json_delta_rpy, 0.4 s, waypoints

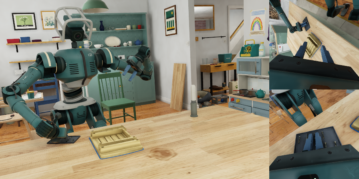R 353 -256 20, -61 62 -50, 71 70 0, 10. L 375 173 290, 0 -70 -71, 0 71 -70, 48. Base. Camera 1581 -668 447, -79 58 -16, 60 80 -8

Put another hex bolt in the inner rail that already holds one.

{"right": {"position": {"x": 0.0, "y": 0.0, "z": -3.0}, "rotation": {"roll": -0.6, "pitch": -0.2, "yaw": -0.1}}, "left": {"position": {"x": -0.1, "y": 0.1, "z": 0.3}}, "base": {"forward": 0.0, "left": 0.3, "turn_left": 0.0}}
